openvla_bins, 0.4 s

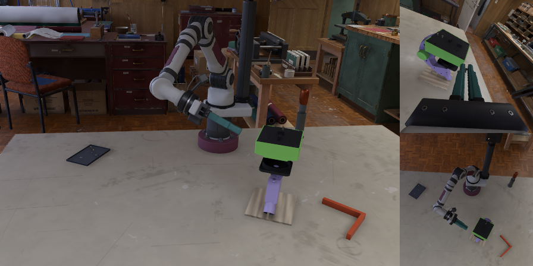R 102 -8 1020, 87 49 -10, -14 4 -99, 6. Camera 674, 3 -91 -40

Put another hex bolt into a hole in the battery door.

179 121 136 180 139 90 0
